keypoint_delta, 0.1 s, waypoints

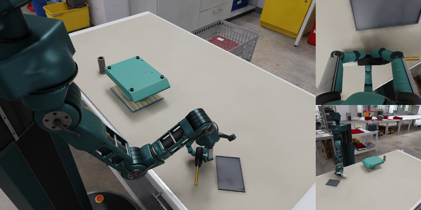R 179 778 577, 0 100 -3, -67 -3 -74, 25, tips 0 -17 146, 14 8 146, -26 15 151. Base. Camera 813, 0 67 74, 100 -1 0

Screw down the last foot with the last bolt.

R499473499490500490510501511t500512493i479488486m535480477 B500500500
